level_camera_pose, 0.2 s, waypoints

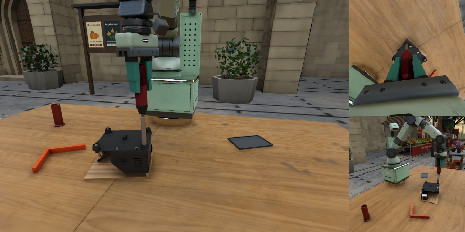R -86 82 476, 1 100 0, -59 1 -80, 30. Camera 353, 0 32 95, 100 0 0
R479520369501600500441501420030

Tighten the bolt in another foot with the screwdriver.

R479521369500600500440500420000
